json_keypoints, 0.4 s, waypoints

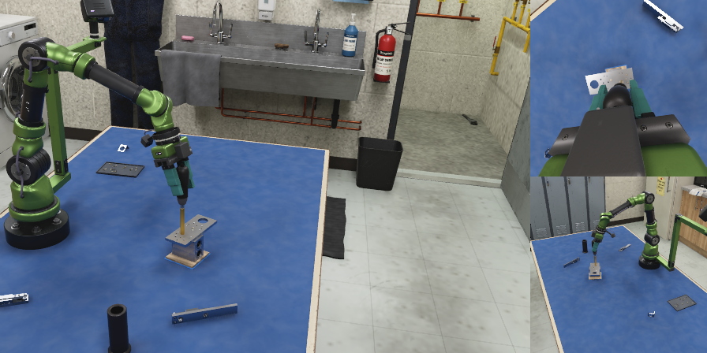R 433 -27 219, 33 -12 -94, -34 -94 0, 40. Camera 770 -1210 832, -10 90 -42, 99 14 6
{"arm": {"points": [393.6, -13.2, 331.1, 443.1, 0.9, 218.6, 422.7, -55.6, 218.6]}}

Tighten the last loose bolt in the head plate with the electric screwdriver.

{"arm": {"points": [402.4, -5.2, 351.6, 449.6, 4.4, 238.9, 432.7, -42.7, 238.9]}}
